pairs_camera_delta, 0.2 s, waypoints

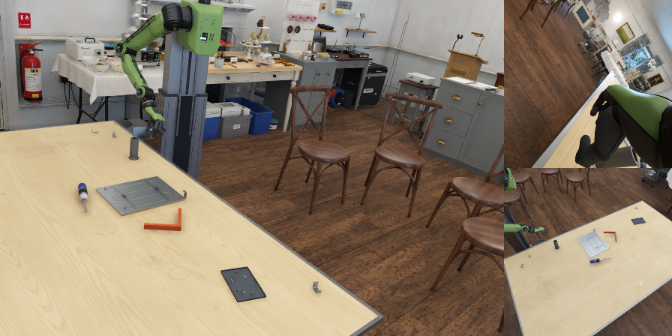R -486 -162 2225, -22 97 5, 84 22 -49, 25, tips 17 19 106, 16 74 107, 6 43 74, -10 40 66. Base. Camera 1657, 15 -90 -40

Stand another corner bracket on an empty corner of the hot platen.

position x=-7 y=+2 z=+3 rotation rx=+0.5 ry=+0.2 rz=+0.0 thumb thumb_x=+0 thumb_y=+0 thumb_z=+0 index index_x=+0 index_y=+0 index_z=+0 middle middle_x=+0 middle_y=+0 middle_z=+0 ring ring_x=+0 ring_y=+0 ring_z=+0 | base forward=+11 left=+0 turn_left=-3.0
